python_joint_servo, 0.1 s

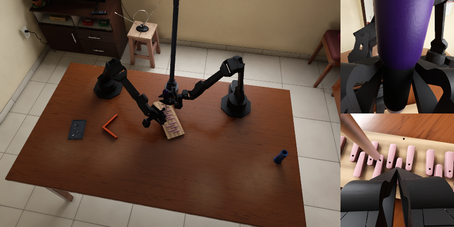R joints 54 33 86 41 60 80, 262 2 35, -39 43 -81, 73 69 1, 0. L joints 70 12 125 -2 -47 1, 233 -29 191, 32 -95 0, -95 -32 0, 29. Camera 1114 200 1395, -54 -10 -83, -18 98 -1
right.servo_j([0.939, 0.580, 1.497, 0.715, 1.053, 1.388])
right.gripper.move(0.000)
left.servo_j([1.230, 0.204, 2.186, -0.026, -0.820, 0.017])
left.gripper.move(0.029)

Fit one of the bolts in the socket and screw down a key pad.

left.servo_j([1.232, 0.207, 2.193, -0.023, -0.831, 0.016])
left.gripper.move(0.019)
